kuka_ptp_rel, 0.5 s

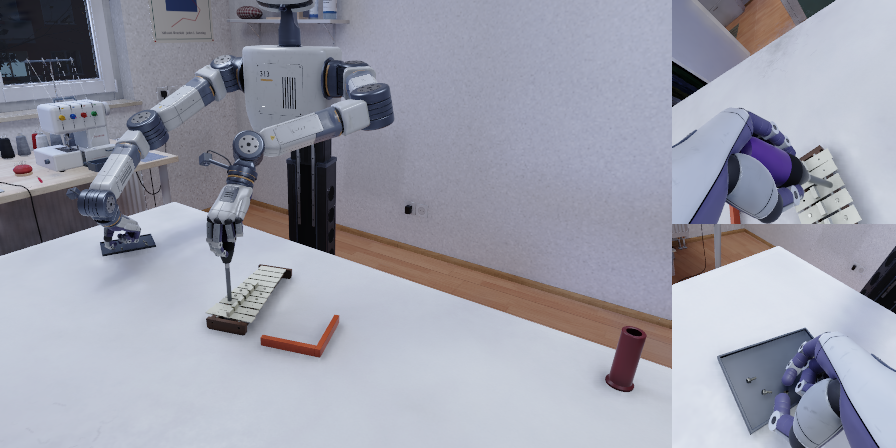R joints 63 21 -86 36 76 -108 -155, 541 -336 16, -1 -32 -95, -100 3 0, 2, tips 17 35 106, 19 60 108, 7 43 74, -10 40 66, -21 39 60. L joints 85 30 -101 77 56 -56 65, 701 149 168, -1 0 -100, -100 -5 1, 27, tips 15 -23 124, 23 -65 125, 6 -65 125, -10 -44 56, -22 -42 51. Torso joints 730. Base. Camera 1510 713 617, -87 -33 -38, -36 93 1

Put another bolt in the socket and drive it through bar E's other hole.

R: PTP_REL {A1 0.03, A2 -0.27, A3 -0.04, A4 -0.42, A5 -0.04, A6 0.00, A7 -0.13}
L: PTP_REL {A1 -0.14, A2 0.43, A3 0.52, A4 -0.08, A5 0.59, A6 0.98, A7 -2.71}
L: GRIP(11.8)
